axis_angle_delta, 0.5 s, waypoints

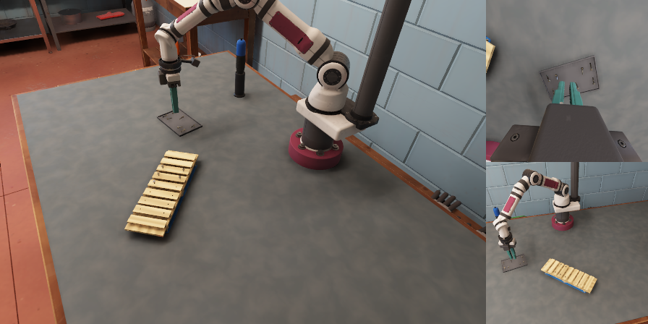R 327 -362 70, 0 1 -100, -20 -98 -1, 10. Camera 667 580 685, -42 -63 -66, -85 53 4

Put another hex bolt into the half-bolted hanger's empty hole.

position: -3.9 -2.7 -3.4; rotation: -0.02 0.01 1.00 28.0
